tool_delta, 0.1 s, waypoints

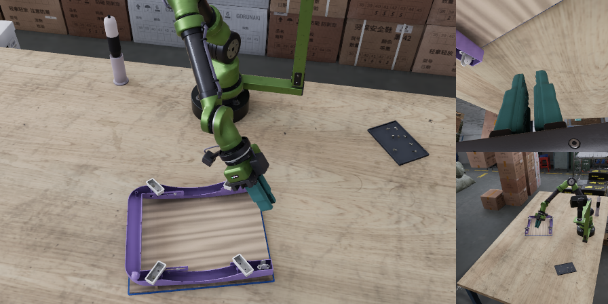R 84 849 685, 48 82 -31, 36 13 92, 12. Camera 961, 0 71 70, 100 0 0

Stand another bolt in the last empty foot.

R484522506503497502500
